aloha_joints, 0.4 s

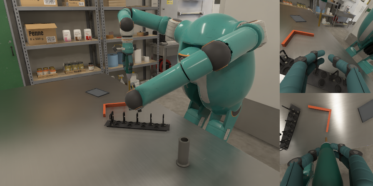R joints 107 82 -86 127 -78 80 -13, 374 -235 980, -1 -2 -100, -19 -98 2, 23, tips 0 -21 145, 12 17 146, -12 22 146. L joints 94 38 -105 65 -8 68 168, 441 -11 869, -52 -72 -47, -85 47 22, 8, tips 0 13 146, 12 -12 147, -12 -12 147. Torso joints 461. Base. Camera 889 732 1259, -48 -80 -36, -85 52 -2
[1.638, 0.655, -1.834, 1.141, -0.145, 1.193, 2.934, 0.06, 0.000, 0.013, 0.146, 0.012, -0.012, 0.147, -0.012, -0.012, 0.147, 1.859, 1.437, -1.507, 2.224, -1.364, 1.399, -0.227, 0.19, 0.000, -0.021, 0.145, 0.012, 0.017, 0.146, -0.012, 0.022, 0.146, 0.461, 0.000, 0.000, 0.000]

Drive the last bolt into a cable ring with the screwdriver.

[1.630, 0.649, -1.836, 1.136, -0.146, 1.195, 2.932, 0.07, 0.000, 0.013, 0.146, 0.012, -0.012, 0.147, -0.012, -0.012, 0.147, 1.774, 1.616, -1.498, 2.104, -1.358, 1.420, -0.594, 0.07, 0.000, 0.003, 0.134, 0.012, 0.000, 0.138, -0.012, -0.003, 0.135, 0.461, 0.000, 0.000, 0.000]
